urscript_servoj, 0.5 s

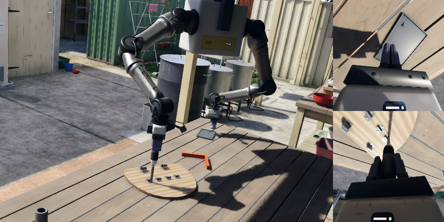R joints 52 58 -85 75 76 -59 -49, 489 -466 185, 0 0 -100, 94 -34 0, 31. L joints 1 34 -117 102 -41 -78 -71, -33 139 52, 44 -12 -89, -28 -96 0, 2. Torso joints 570. Base. Camera 1803 -1072 801, -86 41 -30, 39 91 13
servoj([0.9156, 1.0067, -1.4889, 1.3146, 1.3351, -1.0334, -0.8620]) # right
rq_move(170) # right
servoj([0.0241, 0.5970, -2.0369, 1.7793, -0.7229, -1.3596, -1.2445]) # left
rq_move(250) # left
set_torso([0.570])
set_base([0.000, 0.000, 0.0000])

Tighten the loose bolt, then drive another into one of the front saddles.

servoj([0.9147, 1.0156, -1.4873, 1.3323, 1.3276, -1.0308, -0.8421]) # right
rq_move(255) # right
rq_move(247) # left
